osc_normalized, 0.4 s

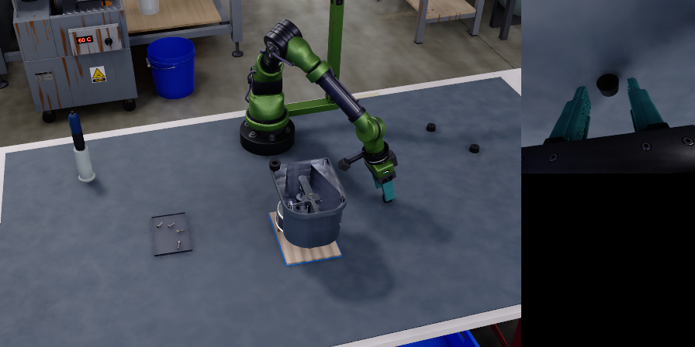R 371 231 46, -1 28 -96, -100 -4 0, 46. Camera 1641 -423 1209, -76 19 -62, 25 97 -2

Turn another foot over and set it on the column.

[0.000, 0.006, -0.037, 0.000, 0.000, 0.000, 0.10]
